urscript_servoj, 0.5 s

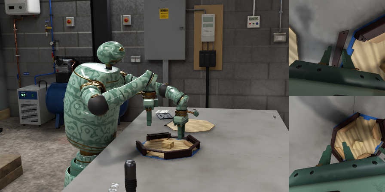R joints 105 67 -70 123 149 -133 -83, 442 -300 930, -1 0 -100, -18 98 0, 33. L joints 94 8 -85 77 112 -110 91, 559 -5 774, 0 -1 -100, -23 -97 1, 32. Torso joints 178. Base. Camera 797 -1868 1373, -23 95 -19, 97 23 -2
servoj([1.8249, 1.1677, -1.2287, 2.1527, 2.5938, -2.3247, -1.4528]) # right
rq_move(178) # right
servoj([1.6350, 0.1338, -1.4825, 1.3473, 1.9548, -1.9157, 1.5824]) # left
rq_move(182) # left
set_torso([0.178])
set_base([0.000, 0.000, 0.0000])

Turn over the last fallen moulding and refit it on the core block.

servoj([1.6346, 0.1480, -1.4819, 1.3544, 1.9560, -1.9169, 1.5747]) # left
